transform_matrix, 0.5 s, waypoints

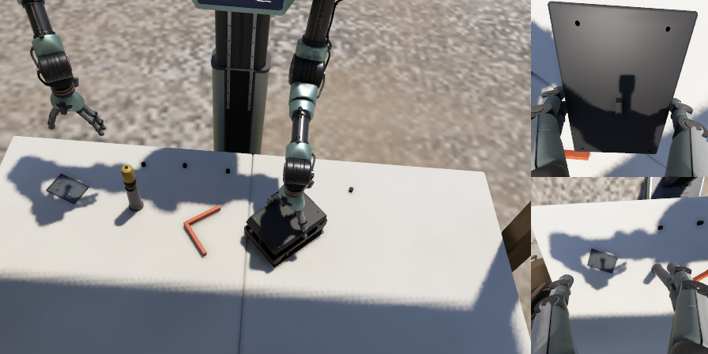R 312 -468 1018, 0 0 -100, 0 100 0, 126, tips 0 -75 146, 12 74 147, -12 74 147. L 476 187 858, 1 0 -100, 75 66 1, 126, tips 0 76 144, 12 -78 144, -12 -78 144. Base. Camera 1280 49 2164, -59 4 -81, -4 100 7
right matrix: -1.000 -0.001 0.002 0.312 -0.001 1.000 0.002 -0.468 -0.002 0.002 -1.000 1.018; gripper: 0.126; thumb: 0.000 -0.075 0.146; index: 0.012 0.074 0.147; middle: -0.012 0.074 0.147
left matrix: -0.657 0.754 0.008 0.476 0.754 0.657 0.003 0.187 -0.003 0.008 -1.000 0.858; gripper: 0.126; thumb: 0.000 0.076 0.144; index: 0.012 -0.078 0.144; middle: -0.012 -0.078 0.144
base: 0.000 0.000 0.000

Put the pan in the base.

right matrix: -1.000 -0.001 0.003 0.311 -0.001 1.000 0.001 -0.468 -0.003 0.001 -1.000 1.018
left matrix: -0.657 0.754 0.029 0.475 0.754 0.657 0.010 0.187 -0.012 0.028 -1.000 0.851; gripper: 0.123; thumb: 0.000 0.055 0.150; index: 0.012 -0.062 0.149; middle: -0.012 -0.062 0.149
